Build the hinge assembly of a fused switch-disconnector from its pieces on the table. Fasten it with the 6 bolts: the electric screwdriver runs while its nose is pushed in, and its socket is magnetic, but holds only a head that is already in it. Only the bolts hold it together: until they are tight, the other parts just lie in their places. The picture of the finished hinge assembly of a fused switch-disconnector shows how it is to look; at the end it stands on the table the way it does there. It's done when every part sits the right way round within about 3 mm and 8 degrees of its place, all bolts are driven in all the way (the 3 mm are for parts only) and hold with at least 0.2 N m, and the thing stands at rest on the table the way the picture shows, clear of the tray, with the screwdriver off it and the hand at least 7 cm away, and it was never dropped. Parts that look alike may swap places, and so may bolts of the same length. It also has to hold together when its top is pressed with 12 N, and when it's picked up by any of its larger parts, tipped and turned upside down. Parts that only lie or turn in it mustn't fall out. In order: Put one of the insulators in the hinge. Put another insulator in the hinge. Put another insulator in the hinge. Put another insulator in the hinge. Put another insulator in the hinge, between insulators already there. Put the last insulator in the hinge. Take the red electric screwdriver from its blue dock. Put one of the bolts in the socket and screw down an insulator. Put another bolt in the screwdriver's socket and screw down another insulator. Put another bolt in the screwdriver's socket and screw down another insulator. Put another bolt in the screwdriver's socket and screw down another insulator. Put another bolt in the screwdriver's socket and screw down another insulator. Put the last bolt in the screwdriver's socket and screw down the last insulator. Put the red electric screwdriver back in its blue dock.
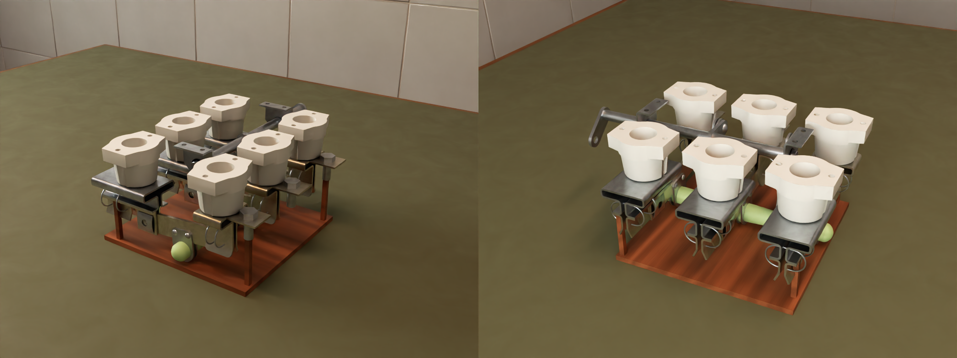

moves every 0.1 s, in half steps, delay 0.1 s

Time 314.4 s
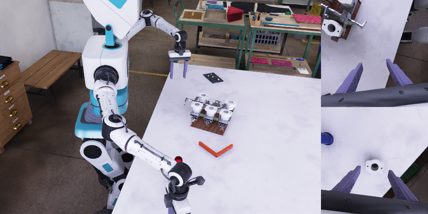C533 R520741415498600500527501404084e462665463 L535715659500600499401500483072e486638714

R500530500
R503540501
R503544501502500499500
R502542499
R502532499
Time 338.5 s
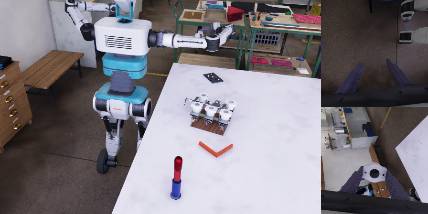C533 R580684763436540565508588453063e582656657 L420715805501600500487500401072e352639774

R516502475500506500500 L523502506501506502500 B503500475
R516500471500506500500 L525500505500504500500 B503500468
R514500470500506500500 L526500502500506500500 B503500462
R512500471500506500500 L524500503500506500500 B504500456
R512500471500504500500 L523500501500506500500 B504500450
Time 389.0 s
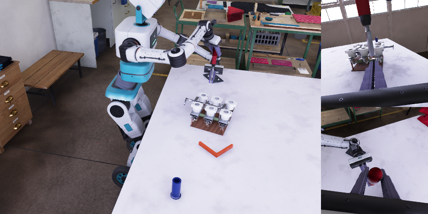C533 R596681679543579543568502427034e527651591 L591729675474514404403501526004e548697777

hold
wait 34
L500498500
L500494500
L502490499501500502500
L502490499
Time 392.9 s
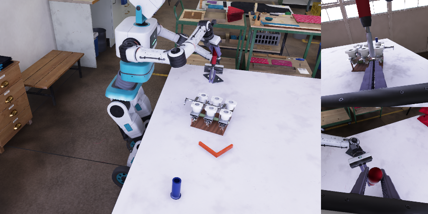C533 R596682679543579543568502427034e526651591 L591728675474514404403500526004e548697777

L500492500
L501494502
L503496501
L501496502
hold
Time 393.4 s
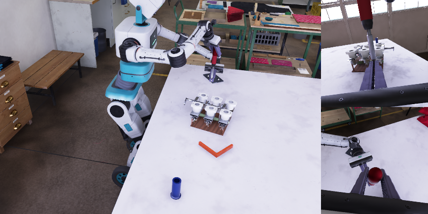C533 R596681679544579543568502427034e526651591 L592727675474514405404500526004e548696778

L498498501
L497498499
L496496497
L499496498
L502494499
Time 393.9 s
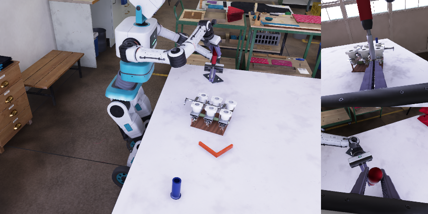C533 R596681679543580543568502427034e527651591 L591727675474515405403500526004e548696778

L503494501
L500492500
L500492500498500501500
L500492500
L500492500
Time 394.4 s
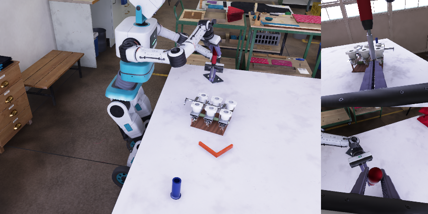C533 R596681679544579543568502427034e526651591 L592726675474515405403500526004e548696778

hold
hold
L500496500
L500500500
hold
hold
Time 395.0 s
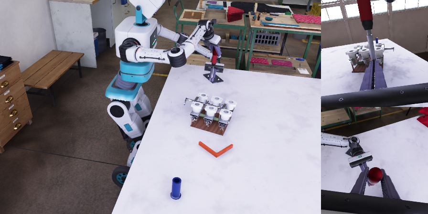C533 R596681679544579543568502427034e526651591 L592726675474515405404500526004e548696778

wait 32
L500494500
L500488500
L500486500
L500488500
L500494500
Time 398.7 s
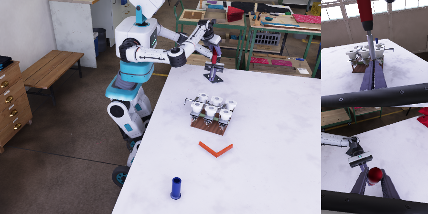C533 R596681679544579543568502427034e526651591 L592725675474515405403500526004e548695779

hold
L499498498
L500502500
hold
L500500500
